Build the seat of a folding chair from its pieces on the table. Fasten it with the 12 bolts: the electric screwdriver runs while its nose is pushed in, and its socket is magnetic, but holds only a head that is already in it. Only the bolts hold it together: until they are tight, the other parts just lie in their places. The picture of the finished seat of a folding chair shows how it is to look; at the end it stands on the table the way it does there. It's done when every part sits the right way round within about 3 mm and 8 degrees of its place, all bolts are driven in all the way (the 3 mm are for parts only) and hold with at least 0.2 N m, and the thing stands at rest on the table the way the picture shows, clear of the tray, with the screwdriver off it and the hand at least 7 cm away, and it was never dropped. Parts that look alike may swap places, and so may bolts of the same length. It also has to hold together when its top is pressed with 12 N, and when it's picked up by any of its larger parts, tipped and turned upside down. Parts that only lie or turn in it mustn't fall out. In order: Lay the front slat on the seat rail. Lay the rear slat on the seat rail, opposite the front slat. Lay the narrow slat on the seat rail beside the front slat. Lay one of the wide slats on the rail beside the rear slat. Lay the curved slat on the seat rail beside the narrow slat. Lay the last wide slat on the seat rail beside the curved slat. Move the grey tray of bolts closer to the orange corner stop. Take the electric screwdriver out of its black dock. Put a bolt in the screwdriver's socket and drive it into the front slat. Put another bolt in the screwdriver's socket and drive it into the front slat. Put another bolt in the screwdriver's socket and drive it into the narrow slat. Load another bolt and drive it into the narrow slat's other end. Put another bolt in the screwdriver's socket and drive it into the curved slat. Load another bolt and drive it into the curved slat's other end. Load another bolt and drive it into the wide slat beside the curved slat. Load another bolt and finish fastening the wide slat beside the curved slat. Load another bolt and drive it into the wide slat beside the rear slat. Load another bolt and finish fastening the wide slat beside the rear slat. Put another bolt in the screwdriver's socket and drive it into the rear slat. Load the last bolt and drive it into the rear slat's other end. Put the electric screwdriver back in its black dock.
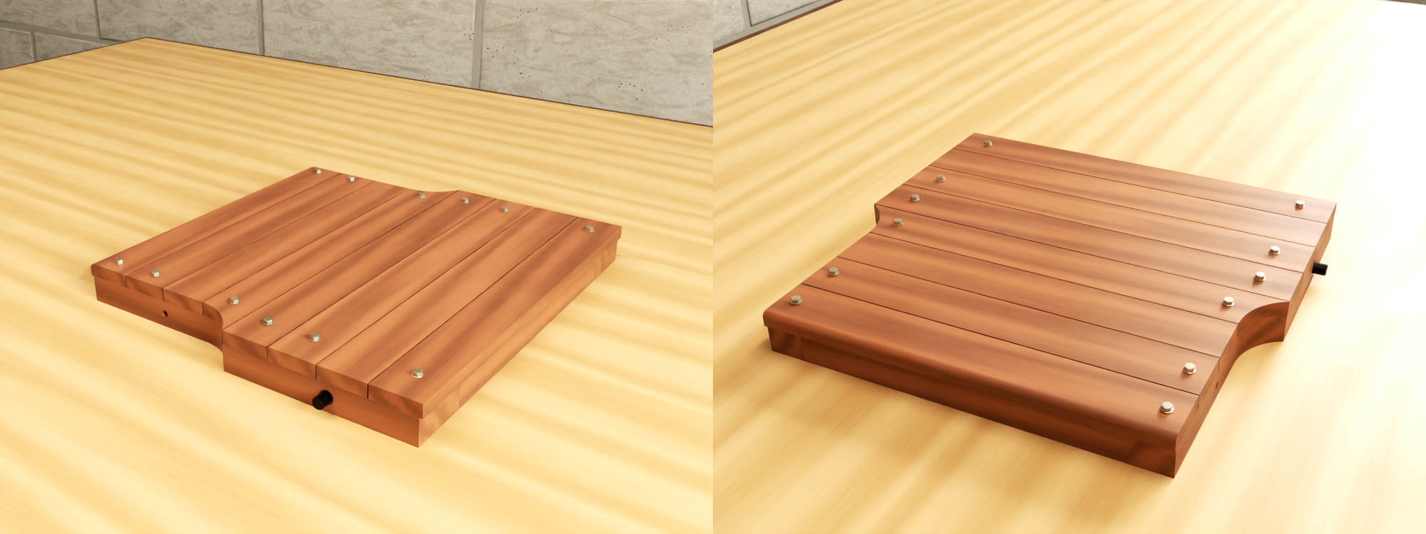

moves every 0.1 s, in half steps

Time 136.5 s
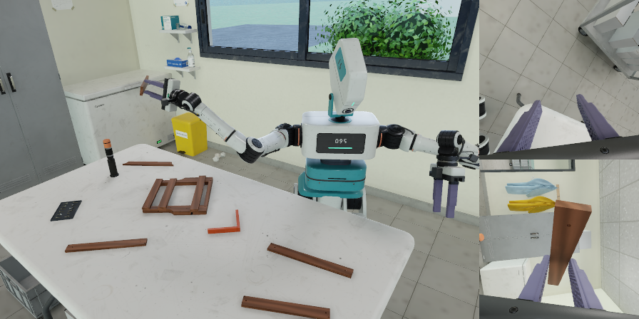C526 R391593614420489559519402508035e502645556 L670690500494594467505467406066e726664560

R492618504496506460500
R496618496494504460500
R500616492496504460500
R507614488498504460500
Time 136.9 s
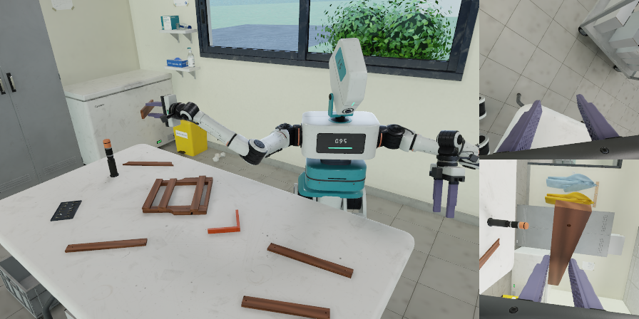C526 R390619613423515562490401511035e505646554 L670690500494594467505467406066e726664560

R513612489498504460500
R521612487498504458500
R527610483500504458500
R533608480500502458500
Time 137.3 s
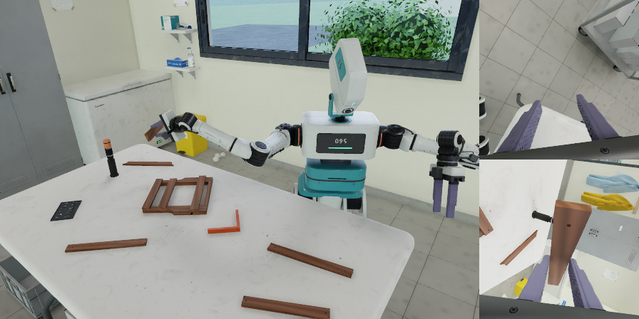C526 R395643609433537564460409512035e507648553 L670690500494594467505467406066e726664560

R537608480500500458500
R541604478502500458500
R547600478502500456500
R555596475502500456500
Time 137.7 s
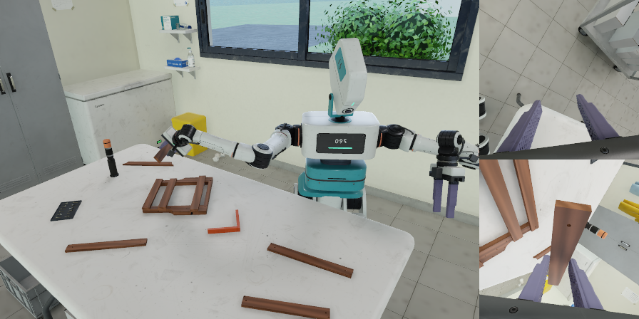C526 R405666605448556565433426510035e511649551 L670690500494594467505467406066e726664560

R563592475504500456500e514516493
R569588476504500454500 Le502494502
R575584474504498454500
R579578476504498454500
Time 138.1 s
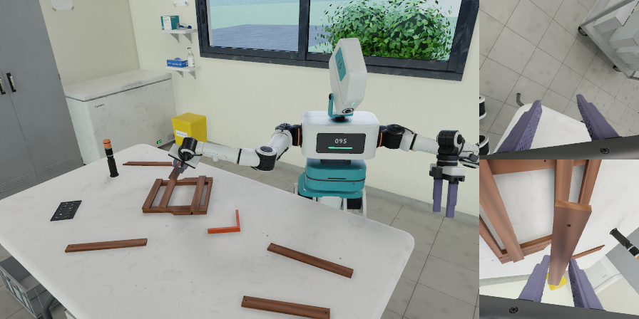C526 R420685599468567567412452506035e515652549 L670690500494594467505467406066e726663560

R583574474507498452500
R588564473507496452500
R587556477506496454500
R579546482506496460500
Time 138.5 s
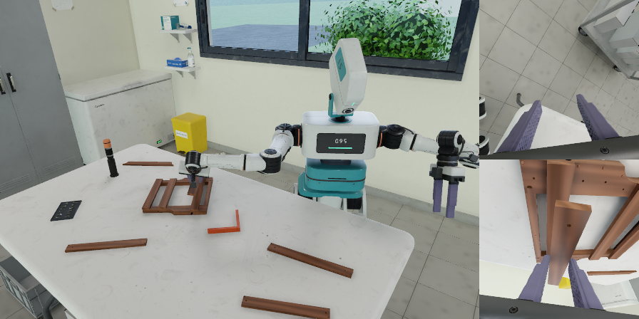C526 R439698594490571570401484502035e520654547 L670690500494594467505467406066e727664561

R563536485506498466500
R545524488503500476500
R524514493501500486500
R510506497
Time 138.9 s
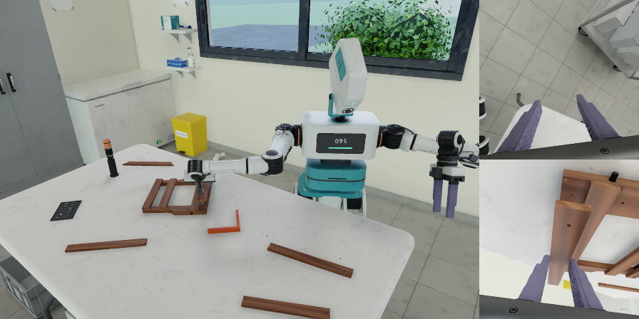C526 R447703592500570572400500501035e522655546 L670690500494594467505467406066e727664561

hold
R500500500
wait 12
R500502500
R500510500500500504500
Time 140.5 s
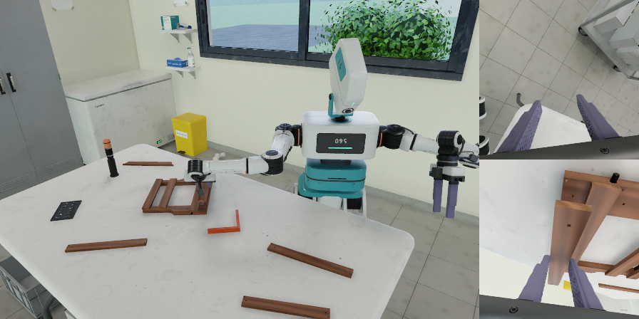C526 R447704592500570571400500501035e522655546 L670690500494594467505467406066e727664561

R500520500500500508500
R502530498501500510500
R500536498501500512500
R500532500500500508500
